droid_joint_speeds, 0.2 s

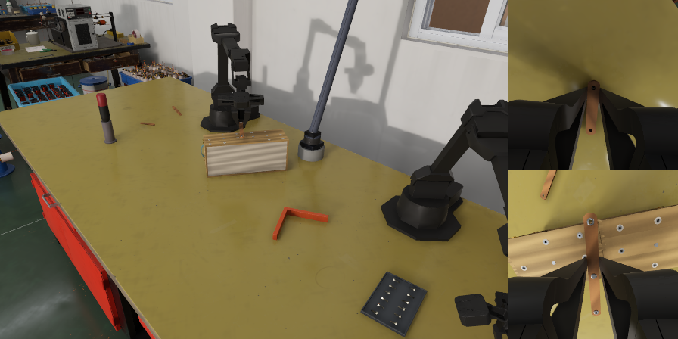R joints 61 12 85 0 82 10, 264 -102 168, 1 1 -100, -78 63 0, 12. L joints -45 28 92 0 60 -100, 376 793 12, 0 1 -100, 82 57 0, 12. Camera 1002 781 664, -58 -64 -50, -74 67 1

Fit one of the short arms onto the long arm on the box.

[-0.21, 0.00, 0.00, 0.00, 0.00, 1.02, 0.88, 0.00, 0.00, 0.00, 0.00, 0.00, 0.00, 0.87]
